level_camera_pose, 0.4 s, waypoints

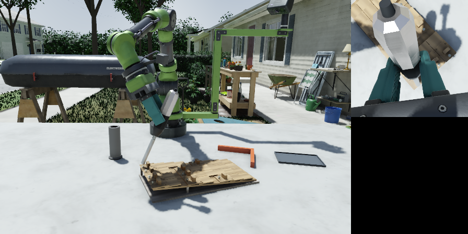R -38 170 683, 48 87 -11, -22 0 -98, 30. Camera 359, 0 24 97, 100 -1 0
R490543421548587489478500402030

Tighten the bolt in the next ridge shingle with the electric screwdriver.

R483536416572567484478500402001
